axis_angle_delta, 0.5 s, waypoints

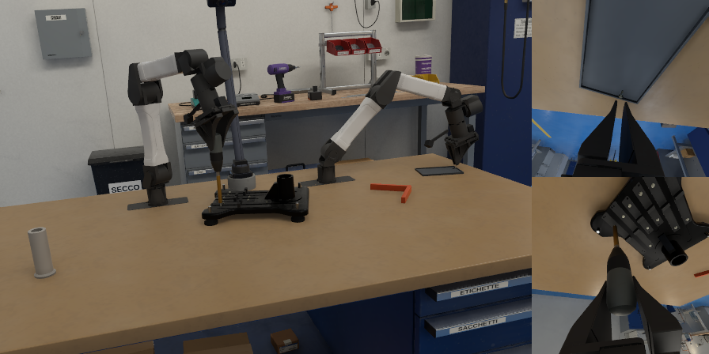R 300 -121 983, 33 24 -91, -60 80 0, 37. L 125 782 790, 2 31 -95, -100 9 0, 11. Camera 1686 -300 1251, -94 22 -26, 24 97 -6

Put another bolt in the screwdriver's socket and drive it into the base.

right position: 0.0 0.0 -0.3; rotation: -0.60 0.80 -0.01 0.2; gripper: 2.7
left position: 0.0 0.0 0.0
